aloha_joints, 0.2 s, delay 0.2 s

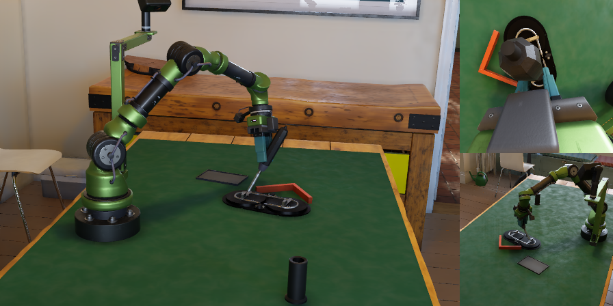R joints -31 39 23 78 -61 92 58, 388 284 896, 15 -33 -93, -43 -87 23, 28. Camera 495 -1532 1449, -11 95 -29, 99 12 3
[-0.535, 0.678, 0.393, 1.365, -1.071, 1.609, 1.010, 0.30]

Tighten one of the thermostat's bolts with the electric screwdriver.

[-0.647, 0.672, 0.338, 1.358, -1.186, 1.609, 1.145, 0.00]
